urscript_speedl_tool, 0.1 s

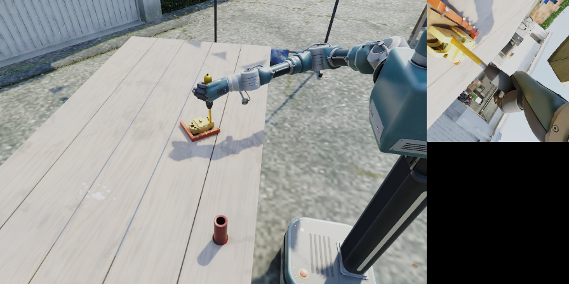R -75 600 944, -84 12 53, -51 17 -84, 0, tips 13 46 122, 17 53 124, 6 40 73, -10 39 71, -22 37 69. Base. Camera 1538, 0 69 73, 100 1 0

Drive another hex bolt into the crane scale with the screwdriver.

speedl(in_tool([0.009, 0.006, 0.000, 0.00, 0.00, 0.00]), a=5)
rq_move(254)
set_thumb([0.000, 0.000, 0.000])
set_index([0.000, 0.000, 0.000])
set_middle([0.000, 0.000, 0.000])
set_ring([0.000, 0.000, 0.000])
set_little([0.000, 0.000, 0.000])
set_base([0.000, 0.000, 0.00])
